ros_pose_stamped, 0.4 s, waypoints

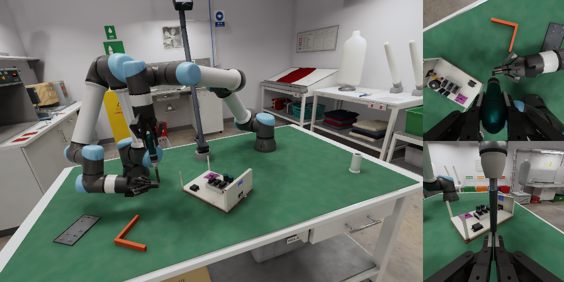R 384 -313 876, 17 97 -19, 98 -17 0, 2. L 388 -289 1074, 1 0 -100, -39 -92 0, 30. Camera 1167 -251 1360, -89 24 -38, 29 95 -8
right_pose: {position: {x: 0.3840, y: -0.3126, z: 0.8759}, orientation: {x: -0.591, y: -0.495, z: -0.487, w: 0.410}}
right_gripper: {position: 0.0018}
left_pose: {position: {x: 0.3877, y: -0.2891, z: 1.0737}, orientation: {x: -0.980, y: 0.198, z: -0.003, w: 0.000}}
left_gripper: {position: 0.0297}

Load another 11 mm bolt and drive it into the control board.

right_pose: {position: {x: 0.3841, y: -0.3126, z: 0.8757}, orientation: {x: -0.591, y: -0.495, z: -0.487, w: 0.410}}
right_gripper: {position: 0.0000}
left_pose: {position: {x: 0.3877, y: -0.2890, z: 1.0749}, orientation: {x: -0.951, y: 0.310, z: -0.003, w: 0.000}}
left_gripper: {position: 0.0199}
